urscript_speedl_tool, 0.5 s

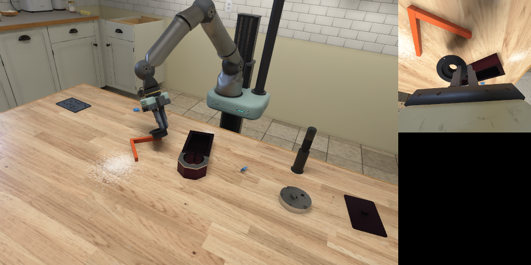R -101 521 869, 36 87 -32, 65 1 76, 13. Base. Camera 617, 4 53 85, 100 -8 0

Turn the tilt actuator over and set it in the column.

speedl(in_tool([-0.190, -0.006, 0.082, -0.09, 0.61, -0.23]), a=5)
rq_move(254)
set_base([0.000, 0.000, 0.000])
